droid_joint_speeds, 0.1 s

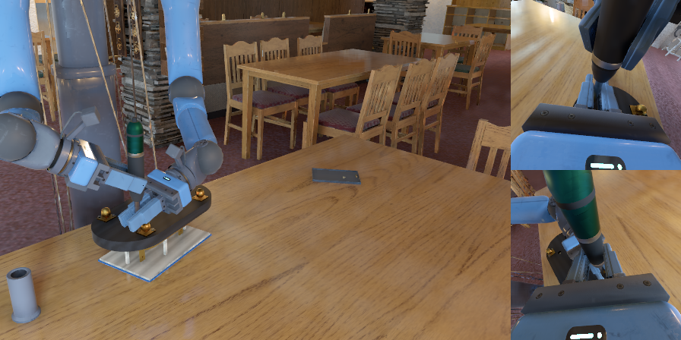R joints 12 13 92 62 -103 105, 525 -113 218, 9 86 -50, 99 -14 -7, 29. L joints -20 10 74 71 -53 102, 525 -129 137, 27 -91 -31, -95 -31 9, 14. Torso joints 724. Base. Camera 1291 -403 573, -74 55 -38, 58 81 3

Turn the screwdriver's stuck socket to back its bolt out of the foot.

[0.00, 0.00, 0.00, 0.00, 0.00, 0.00, 1.00, 0.00, 0.00, 0.00, 0.00, 0.00, 0.00, 1.00, 0.000, 0.000, 0.000, 0.00]
